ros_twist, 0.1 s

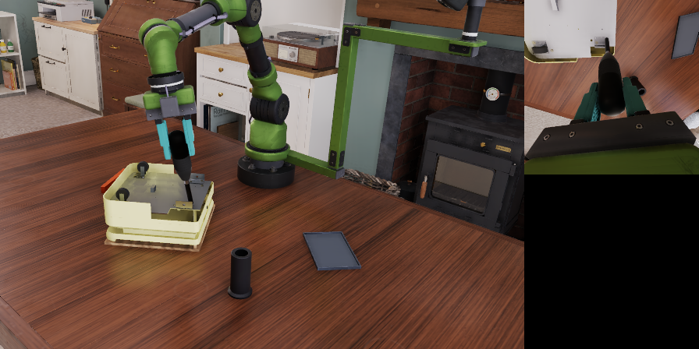R 444 137 997, -6 18 -98, -75 64 16, 37. Camera 1057 870 1362, -70 -59 -40, -66 75 5

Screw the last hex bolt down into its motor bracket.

twist: {linear: {x: -0.005, y: 0.006, z: 0.001}, angular: {x: 0.21, y: 0.07, z: 0.71}}
gripper: {position: 0.027}
